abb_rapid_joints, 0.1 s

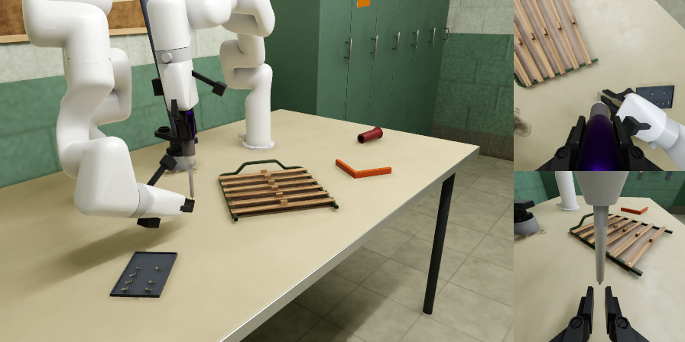R joints -9 19 -13 139 54 80 -163, 367 -271 66, -15 88 -44, 99 17 0, 15. L joints 58 37 11 63 -12 82 104, 361 -236 250, 9 5 -100, 59 -81 1, 36. Camera 1127 -812 512, -64 68 -37, 73 68 -2
T_ROB_R: MoveAbsJ [-9.4,19.1,-13.2,139.4,53.7,79.6,-163.4], vmax, fine, tool0;
T_ROB_R: g_MoveTo 15.0;
T_ROB_L: MoveAbsJ [57.5,36.6,10.7,62.8,-12.1,81.9,104.0], vmax, fine, tool0;
T_ROB_L: g_MoveTo 36.3;

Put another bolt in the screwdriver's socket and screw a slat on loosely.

T_ROB_R: MoveAbsJ [-9.2,17.2,-14.8,137.6,49.9,78.6,-157.0], vmax, fine, tool0;
T_ROB_L: MoveAbsJ [56.4,34.0,10.8,65.0,-11.7,82.2,102.6], vmax, fine, tool0;
T_ROB_L: g_MoveTo 0.0;
